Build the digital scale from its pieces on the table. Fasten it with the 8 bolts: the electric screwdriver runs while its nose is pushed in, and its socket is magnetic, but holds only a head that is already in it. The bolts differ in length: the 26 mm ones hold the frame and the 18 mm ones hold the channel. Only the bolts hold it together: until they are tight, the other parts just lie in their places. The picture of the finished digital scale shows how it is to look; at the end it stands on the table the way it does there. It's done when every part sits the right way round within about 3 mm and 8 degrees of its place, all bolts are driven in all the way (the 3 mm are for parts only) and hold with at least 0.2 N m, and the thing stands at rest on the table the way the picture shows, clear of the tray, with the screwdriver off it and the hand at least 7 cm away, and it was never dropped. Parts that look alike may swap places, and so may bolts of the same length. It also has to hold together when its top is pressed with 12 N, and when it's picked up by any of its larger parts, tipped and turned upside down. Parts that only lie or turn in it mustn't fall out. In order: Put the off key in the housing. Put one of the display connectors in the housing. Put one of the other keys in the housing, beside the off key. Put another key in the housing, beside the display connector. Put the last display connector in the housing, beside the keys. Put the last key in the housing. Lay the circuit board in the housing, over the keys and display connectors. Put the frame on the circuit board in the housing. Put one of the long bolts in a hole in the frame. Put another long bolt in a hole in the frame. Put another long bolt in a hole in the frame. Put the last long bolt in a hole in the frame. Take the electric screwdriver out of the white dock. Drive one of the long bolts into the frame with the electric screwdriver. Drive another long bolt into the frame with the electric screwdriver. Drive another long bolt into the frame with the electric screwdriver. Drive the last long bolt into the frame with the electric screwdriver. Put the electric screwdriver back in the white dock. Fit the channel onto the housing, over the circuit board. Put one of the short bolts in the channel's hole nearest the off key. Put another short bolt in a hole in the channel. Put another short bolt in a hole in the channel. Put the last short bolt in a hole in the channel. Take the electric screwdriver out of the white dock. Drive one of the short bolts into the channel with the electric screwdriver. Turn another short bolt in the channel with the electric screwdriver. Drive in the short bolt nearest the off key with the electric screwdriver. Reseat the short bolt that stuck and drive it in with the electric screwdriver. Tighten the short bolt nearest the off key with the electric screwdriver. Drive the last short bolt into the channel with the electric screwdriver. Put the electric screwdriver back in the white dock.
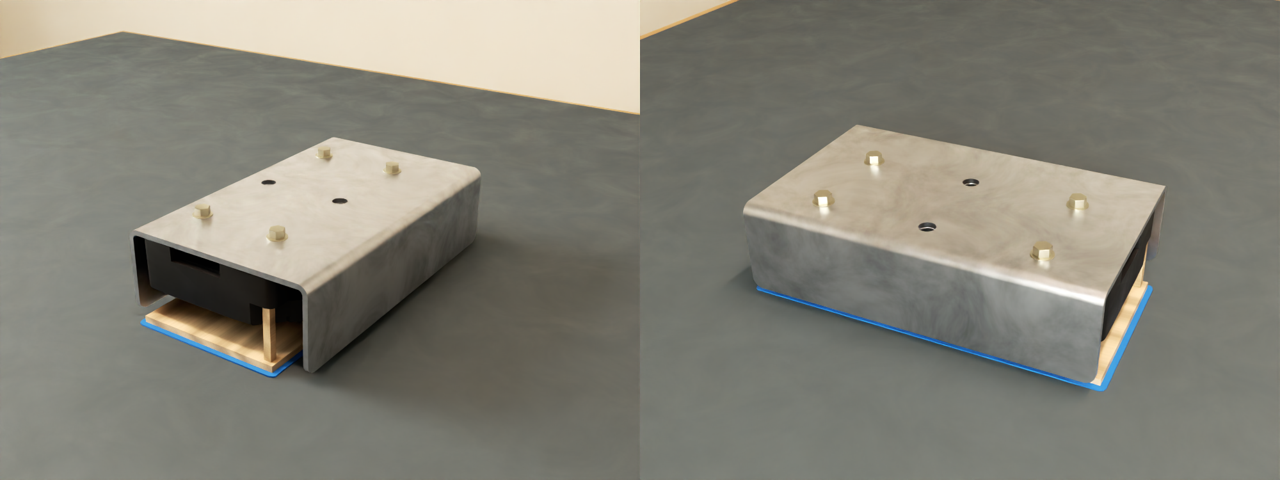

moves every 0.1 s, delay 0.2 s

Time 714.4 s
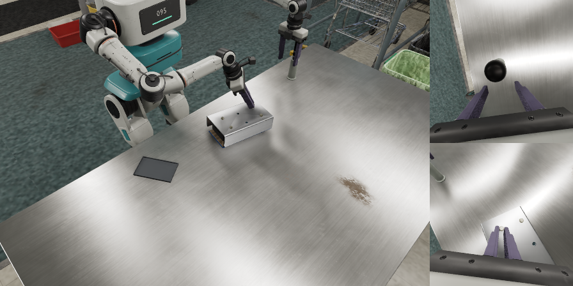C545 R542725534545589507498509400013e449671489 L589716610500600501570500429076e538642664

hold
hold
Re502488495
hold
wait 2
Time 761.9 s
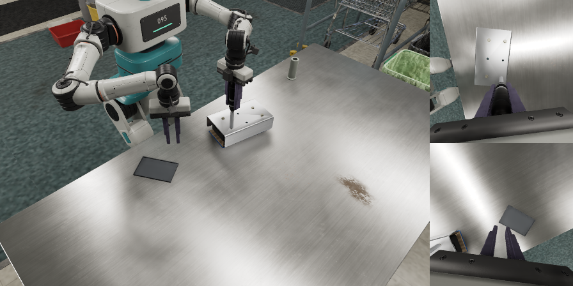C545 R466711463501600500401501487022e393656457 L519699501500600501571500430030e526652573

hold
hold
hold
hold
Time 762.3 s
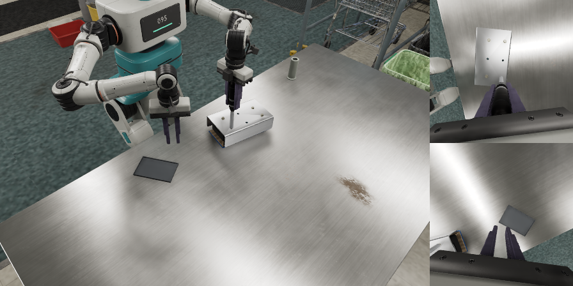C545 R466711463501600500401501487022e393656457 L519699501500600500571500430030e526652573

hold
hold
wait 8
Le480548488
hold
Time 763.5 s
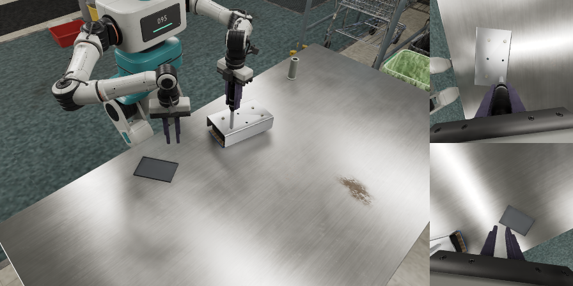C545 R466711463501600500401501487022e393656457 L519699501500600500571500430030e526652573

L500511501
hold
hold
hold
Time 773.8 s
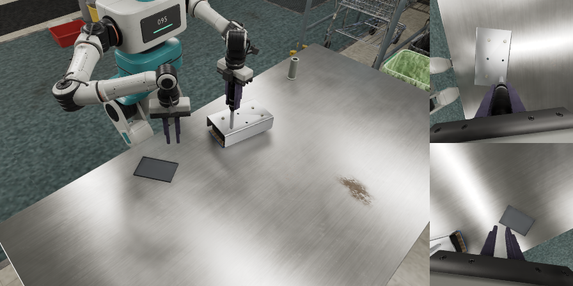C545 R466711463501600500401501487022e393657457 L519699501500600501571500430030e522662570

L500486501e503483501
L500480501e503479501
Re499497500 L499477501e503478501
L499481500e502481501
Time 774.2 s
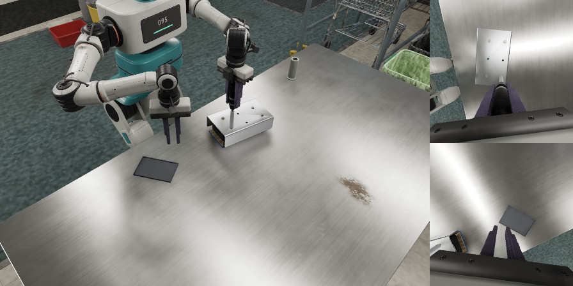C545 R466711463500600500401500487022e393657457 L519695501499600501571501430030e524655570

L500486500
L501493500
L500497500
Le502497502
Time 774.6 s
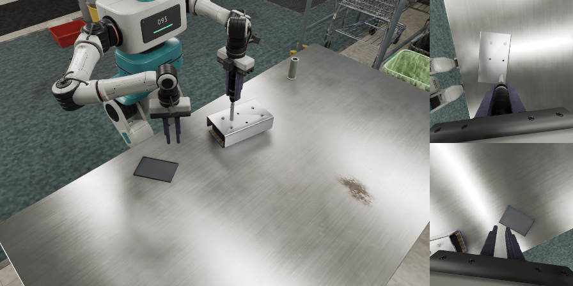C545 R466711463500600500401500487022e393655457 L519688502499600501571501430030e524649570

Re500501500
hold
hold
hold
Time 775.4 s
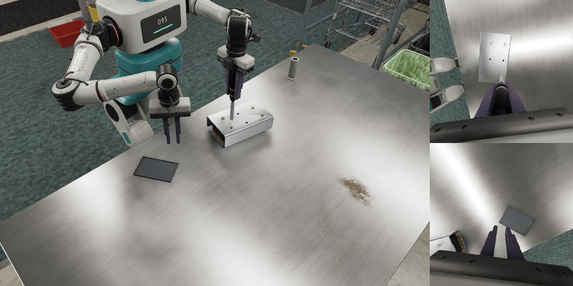C545 R466711463500600500401501487022e393656457 L519688502499600501571501430030e524649570

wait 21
L500500500
L500507499
L500515498
L500518499
L500516500499500500500
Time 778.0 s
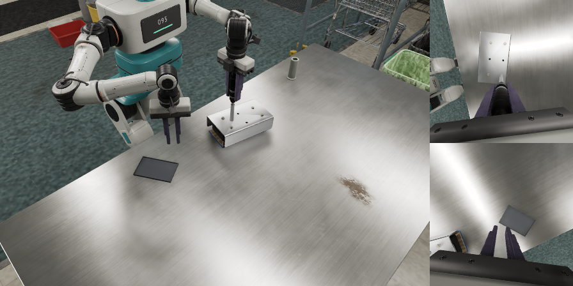C545 R466711463500600500401501487022e393656457 L519692501499600501571501430030e524651570

L500512500
L500508500
L500505500
L500506500
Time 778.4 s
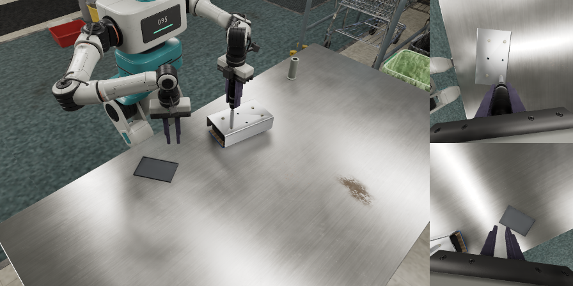C545 R466711463500600500401501487022e393656457 L519697501500600500571501430030e525655571

L500507500
L500507500
L501507501
hold
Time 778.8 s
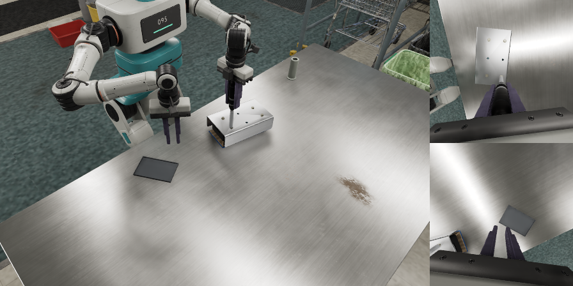C545 R466711463501600500401501487022e393656457 L518698501498600500571501430030e525656571

L503508500
L503509499
hold
hold
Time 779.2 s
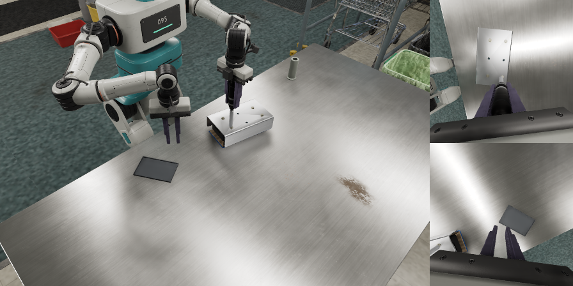C545 R466711463501600500401501487022e393656457 L519698502499600502571502430030e524656571

L500509500
L500507500
hold
L499506500
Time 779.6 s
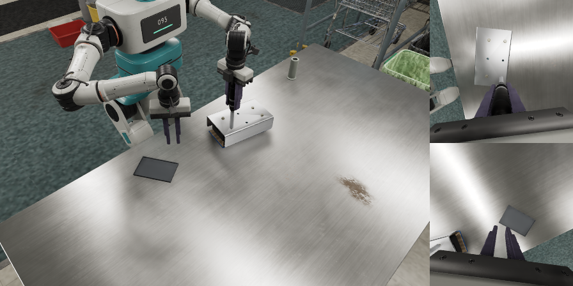C545 R466711463501600500401501487022e393656457 L519700501500600501572501431030e525656572

hold
hold
L500506500
L500507500
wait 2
L500508500
hold
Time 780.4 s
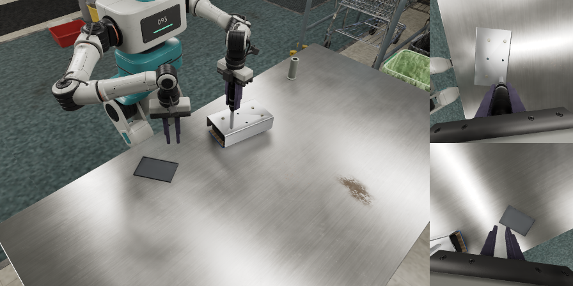C545 R466711463501600500401501487022e393656457 L519700501500600501571501430030e525656572

L500509500
hold
hold
L500510500
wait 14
Le487530494
hold
hold
hold
hold
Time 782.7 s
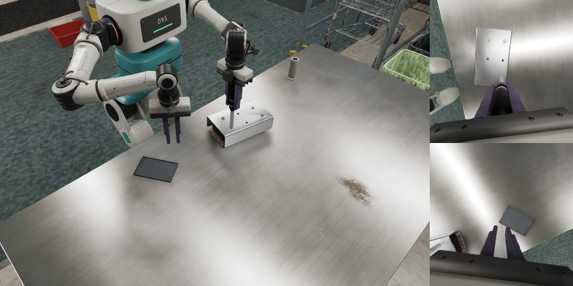C545 R466711463501600500401501487022e393655457 L519700501500600501571501430030e521662569

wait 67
L500509500
L500507500
L500504500e504498503
L500500500
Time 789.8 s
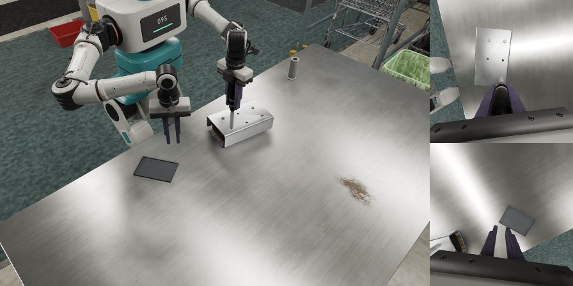C545 R466711463501600500401501487022e393655457 L519700501500600501571501430030e521662569

L500493501e504490502
Re500503500 L500486501e505484502
L499479500e504478501
L498471500e502473498
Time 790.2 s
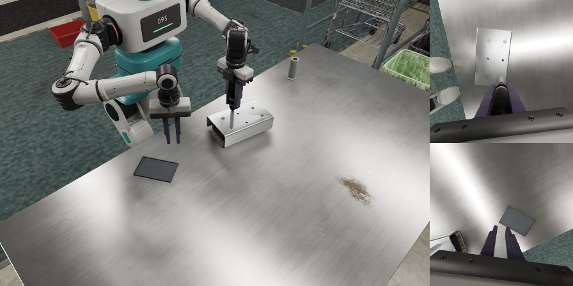C545 R466711463500600500401501487022e393655457 L519699501499600501571501430030e523659571

L498479500
L501488500e501487500
L500491500
hold
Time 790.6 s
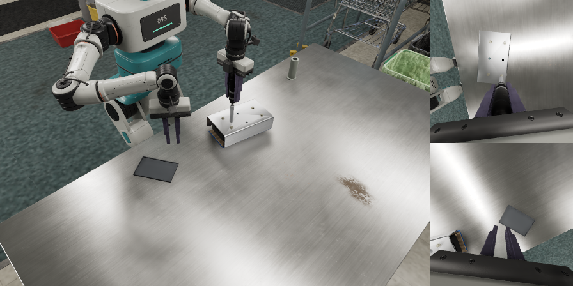C545 R466711463501600500401501487022e393655457 L519690501499600501571501430030e524650570

hold
hold
hold
hold
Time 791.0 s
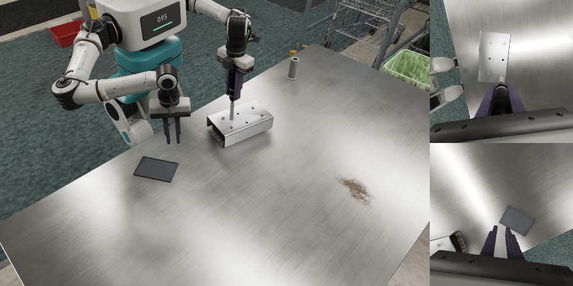C545 R466711463500600500401500487022e393655457 L519688501499600501571501430030e524649570

L500499500
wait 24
L500505500
L501513500
L501518500
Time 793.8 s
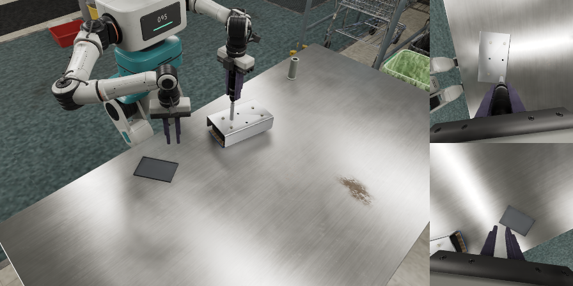C545 R466711463500600500401501487022e393655457 L519688501499600501571501430030e524650570

L500517499
L500513499
L500509500
L500506501
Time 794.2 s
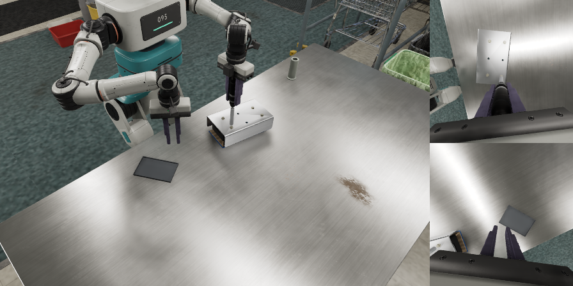C545 R466711463500600500401501487022e393655457 L519696501499600501571501430030e524654571

L500505501
L500506500
L500505500
L500506500
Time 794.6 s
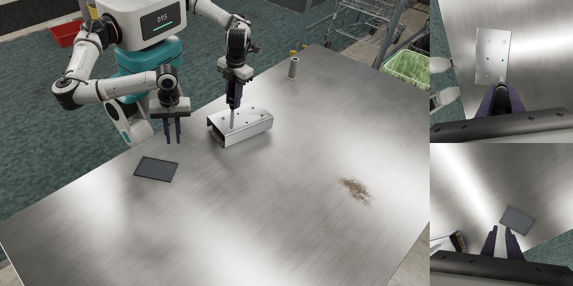C545 R466711463501600500401501487022e393655457 L519698501500600501571501430030e524655572

hold
L500505500
L500505500
L499505500500500500500
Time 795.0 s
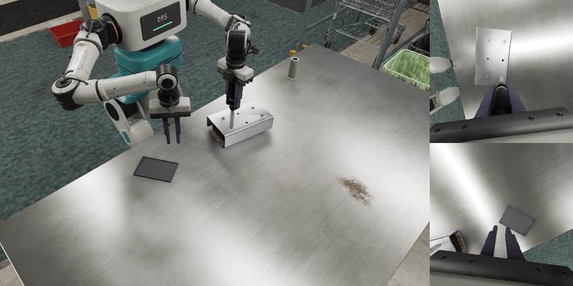C545 R466711463501600500401501487022e393655457 L519699501500600501571501430030e524656572

L499505500
L499505500
L500505500
L500506500
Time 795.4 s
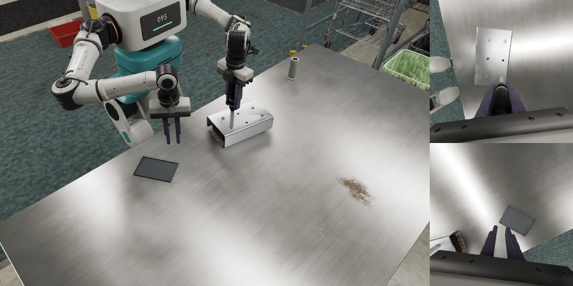C545 R466711463501600500401501487022e393655457 L519700501500600501572501430030e524656572

hold
hold
L500507500
hold
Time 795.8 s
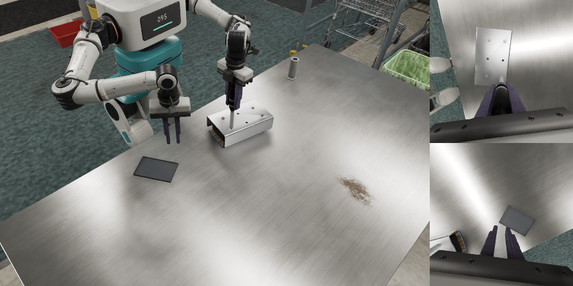C545 R466711463501600500401501487022e392655457 L519700501500600501571501430030e524656572

hold
L500508500
hold
hold
L500509500
hold
L500510500
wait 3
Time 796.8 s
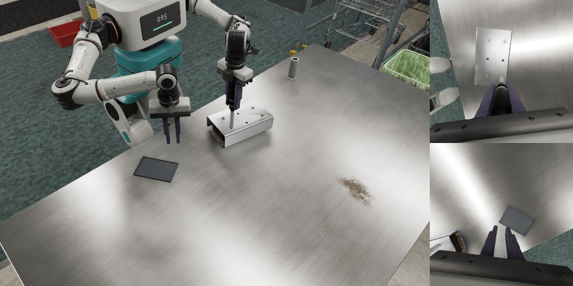C545 R466711463501600500401501487022e393655457 L519700501500600501571501430030e524656572

hold
hold
hold
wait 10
Le486531494
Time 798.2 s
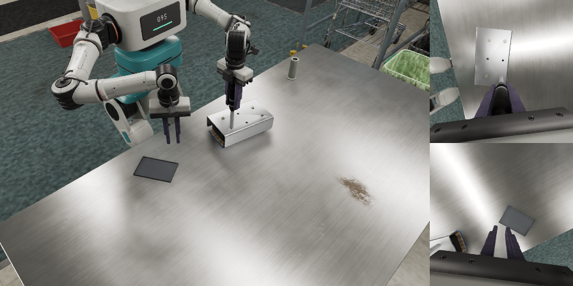C545 R466711463501600500401501487022e393655457 L519700501500600501571501430030e524656572

hold
L500511501
hold
hold
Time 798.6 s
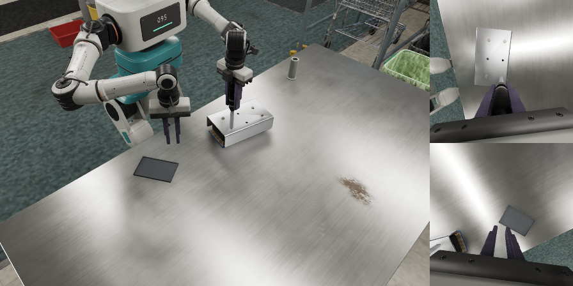C545 R466711463501600500401501487022e393655457 L519700501500600501571500430030e521663570

L500511500
hold
hold
hold
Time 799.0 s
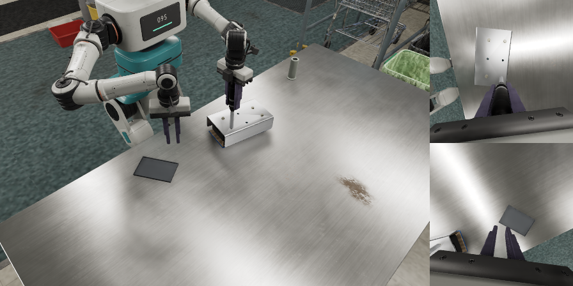C545 R466711463501600500401501487022e393655457 L519700501500600501571500430030e521663570

hold
hold
hold
hold
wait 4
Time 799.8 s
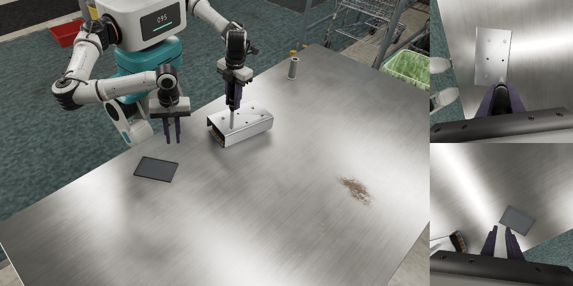C545 R466711463501600500401501487022e393655457 L519700501500600501571500430030e521663570

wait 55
L500510500
L500508500e502501503
L500504500
L500500501e504495502
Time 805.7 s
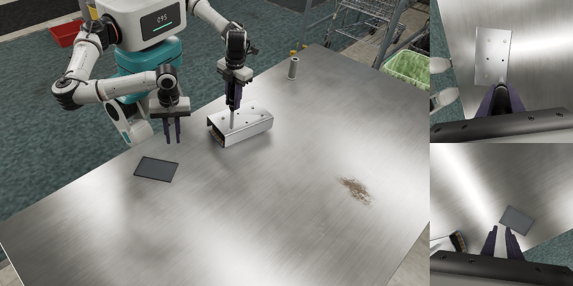C545 R466711463501600500401501487022e393655457 L519700501500600501571500430030e521662570

L499492500e505488502
L499484500e504482500
L499478500e503478499
L499478500e503478500
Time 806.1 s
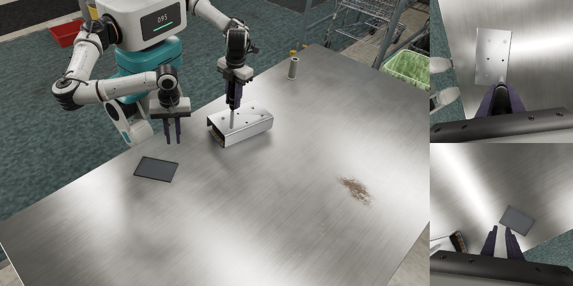C545 R466711463500600500401500487022e393655457 L519696501500600501571501430030e523657570

L500483500
L500487500e501487501
L500493500
hold
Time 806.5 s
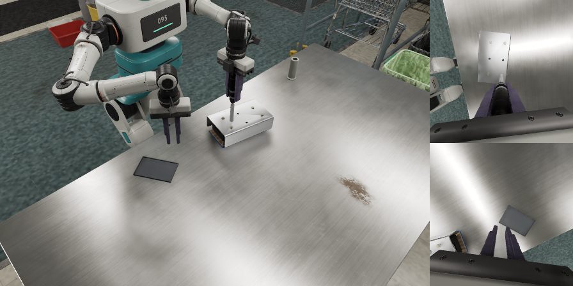C545 R466711463500600500401500487022e393655457 L519689501499600501571501430030e524650570

hold
hold
hold
hold
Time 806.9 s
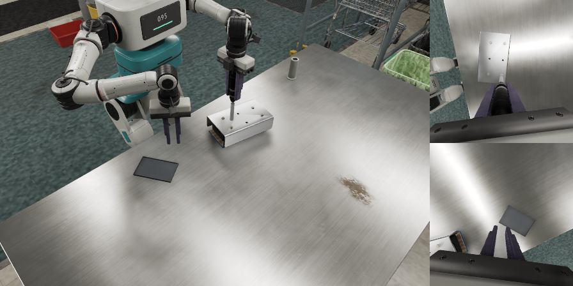C545 R466711463500600500401501487022e392654457 L519688501499600501571501430030e524649570

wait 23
L500503500
L500511500
L500516500
L500517500
L500514500
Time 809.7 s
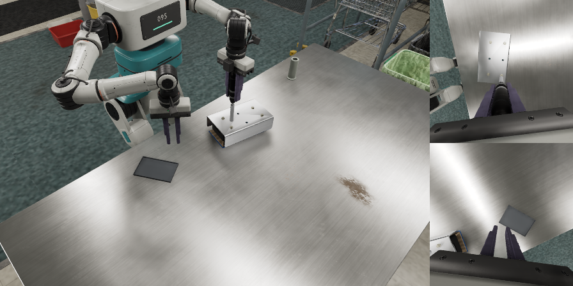C545 R466711463500600500401501487022e392654457 L519692501499600501571501430030e524652571

L501510500
L500507501
L500505501
L500507500
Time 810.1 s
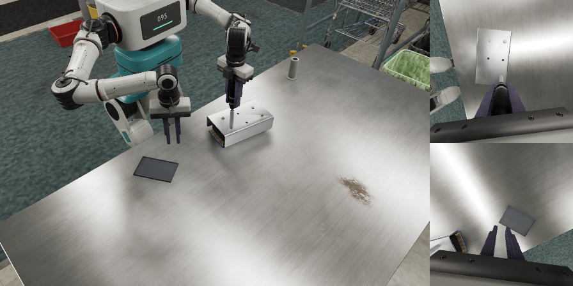C545 R466711463500600500401501487022e392654457 L519697501499600501571501430030e524655572

L500506500
L500503500
L500504500
L500505500
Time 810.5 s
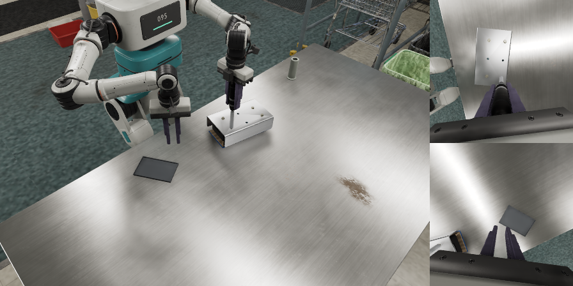C545 R466711463501600500401501487022e392654457 L519699501500600501571501430030e524656572

L499505501
L499505501
hold
L500505500
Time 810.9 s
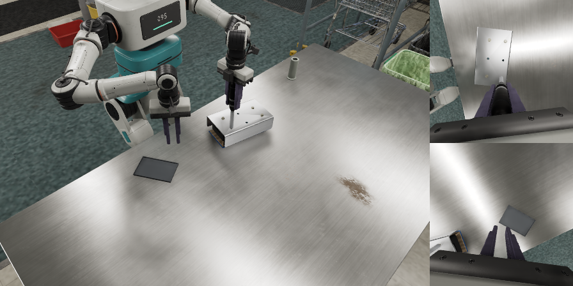C545 R466711463501600500401501487022e392654457 L519699501500600501572500430030e525656572

L500506500
hold
hold
L499506501
